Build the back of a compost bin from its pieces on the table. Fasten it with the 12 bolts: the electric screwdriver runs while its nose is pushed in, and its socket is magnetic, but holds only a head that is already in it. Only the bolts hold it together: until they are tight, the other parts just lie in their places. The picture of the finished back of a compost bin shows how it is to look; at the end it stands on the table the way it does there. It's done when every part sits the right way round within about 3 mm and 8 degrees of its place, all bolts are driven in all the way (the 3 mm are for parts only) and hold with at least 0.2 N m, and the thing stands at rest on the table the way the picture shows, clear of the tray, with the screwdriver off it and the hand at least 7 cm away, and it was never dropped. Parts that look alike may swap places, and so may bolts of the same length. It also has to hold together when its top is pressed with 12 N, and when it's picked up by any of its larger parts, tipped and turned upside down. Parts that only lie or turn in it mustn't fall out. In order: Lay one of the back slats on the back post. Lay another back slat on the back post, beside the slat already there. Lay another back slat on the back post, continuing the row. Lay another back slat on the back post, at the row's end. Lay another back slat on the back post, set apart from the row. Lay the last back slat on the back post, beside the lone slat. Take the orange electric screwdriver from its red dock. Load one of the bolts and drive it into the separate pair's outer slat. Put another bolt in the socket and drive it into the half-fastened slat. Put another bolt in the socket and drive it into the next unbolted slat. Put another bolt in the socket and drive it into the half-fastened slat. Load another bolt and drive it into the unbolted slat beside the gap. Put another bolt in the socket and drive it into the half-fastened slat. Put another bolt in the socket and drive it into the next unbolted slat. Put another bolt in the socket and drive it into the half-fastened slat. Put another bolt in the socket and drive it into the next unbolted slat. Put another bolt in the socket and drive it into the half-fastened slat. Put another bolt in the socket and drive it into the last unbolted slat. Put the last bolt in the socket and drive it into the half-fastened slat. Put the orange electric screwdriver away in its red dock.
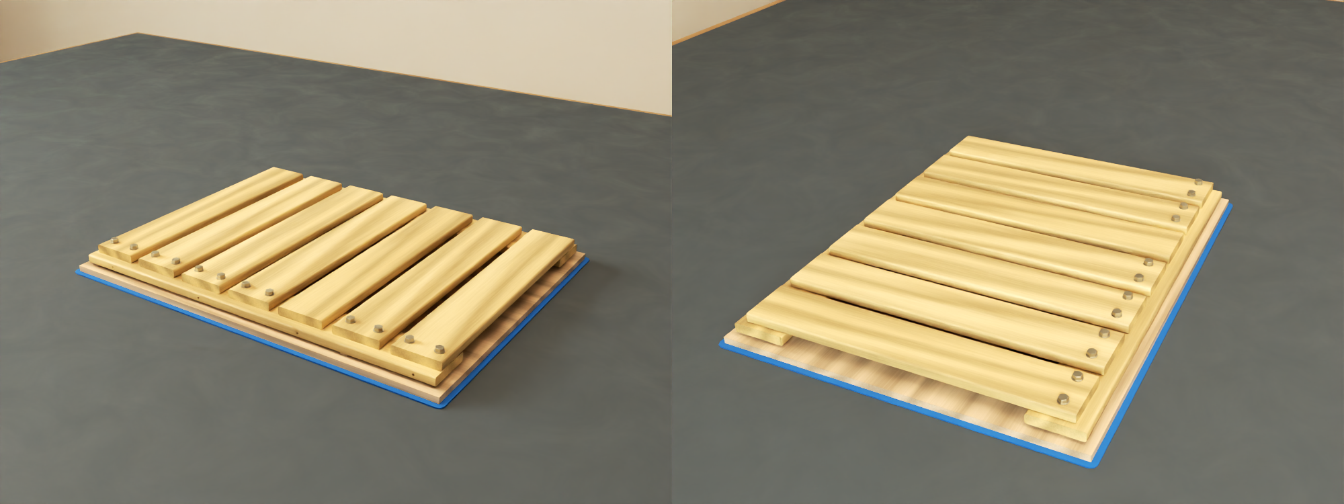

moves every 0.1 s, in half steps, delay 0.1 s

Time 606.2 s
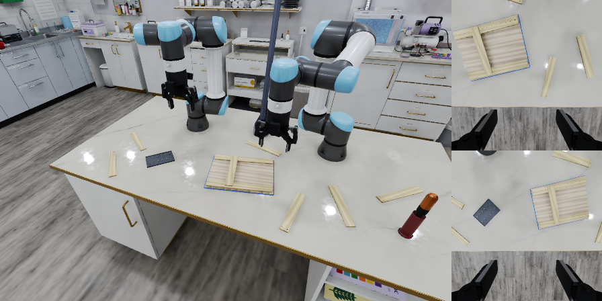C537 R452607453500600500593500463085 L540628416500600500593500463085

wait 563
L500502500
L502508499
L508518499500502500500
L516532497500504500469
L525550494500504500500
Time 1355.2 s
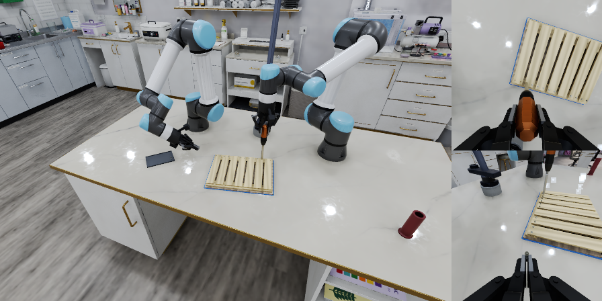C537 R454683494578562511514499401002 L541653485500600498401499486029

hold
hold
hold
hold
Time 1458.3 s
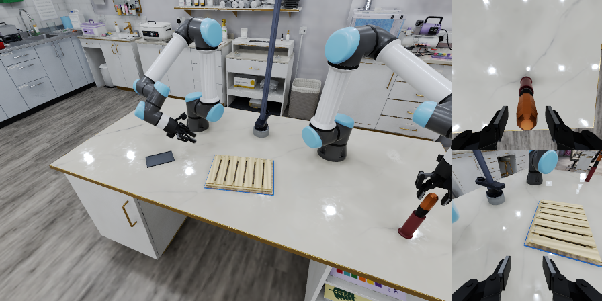C537 R452668495577563511514500401050 L666650378501600502592500460058

L497440497
L497450499
L500464500
L500480500
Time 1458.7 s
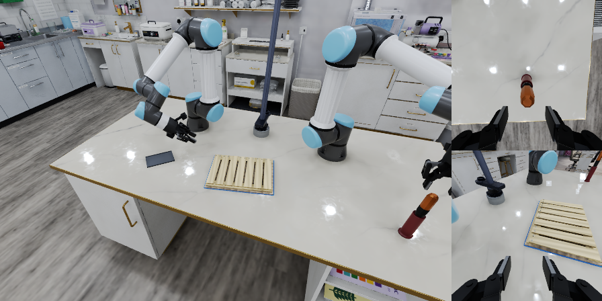C537 R452668495577562511514499401050 L666639378501600502592499460058

hold
L500498500
hold
hold
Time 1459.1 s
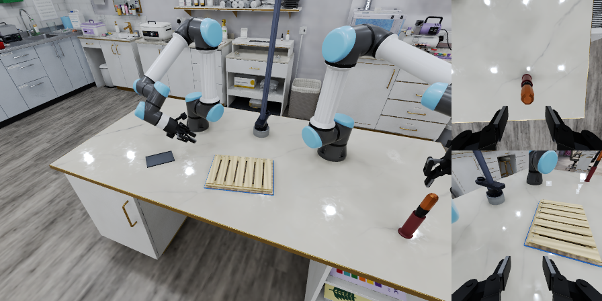C537 R452668495577562511514499401050 L666638378501600502592500460058

hold
hold
hold
hold
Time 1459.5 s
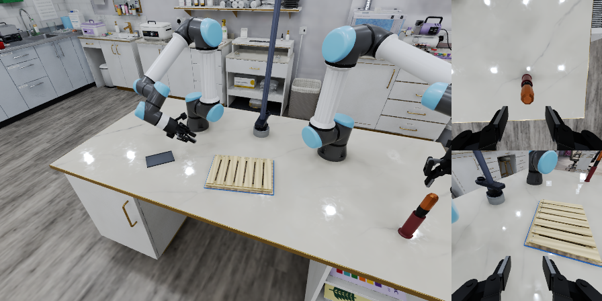C537 R452668495577562511514499401050 L666638378501600502592500460058

hold
hold
hold
hold
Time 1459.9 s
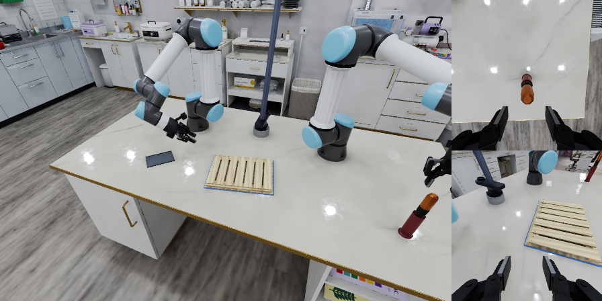C537 R452668495577562511514499401050 L666638378501600502592500460058

done
